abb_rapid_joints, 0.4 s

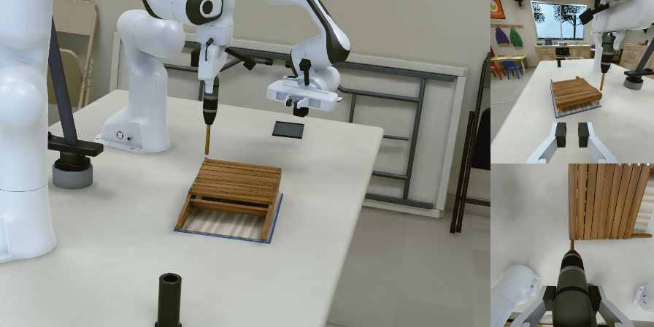R joints 30 4 33 124 -3 52 58, 315 122 271, 0 0 -100, 11 -99 0, 37. L joints -52 29 30 126 49 93 31, 488 343 194, -20 -98 -7, -98 20 0, 14. Camera 830 -1692 751, -21 92 -34, 97 25 8
T_ROB_R: MoveAbsJ [29.6,4.0,32.9,123.9,-2.8,52.5,57.5], vmax, fine, tool0;
T_ROB_R: g_MoveTo 36.5;
T_ROB_L: MoveAbsJ [-52.4,29.2,30.4,126.3,48.9,93.3,30.8], vmax, fine, tool0;
T_ROB_L: g_MoveTo 13.7;

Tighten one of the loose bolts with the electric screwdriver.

T_ROB_R: MoveAbsJ [29.5,4.2,32.8,124.5,-3.0,51.7,57.6], vmax, fine, tool0;
T_ROB_R: g_MoveTo 1.3;
